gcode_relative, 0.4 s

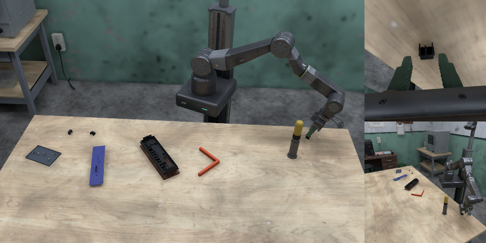R 86 614 41, -3 -34 -94, 100 -9 0, 38. Base. Camera 1696 740 1344, -68 -37 -64, -46 89 -2

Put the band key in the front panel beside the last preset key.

G91 G1 X1.1 Y-2.8 Z-18.5 A-0.6 B0.0 C0.0 S38.3
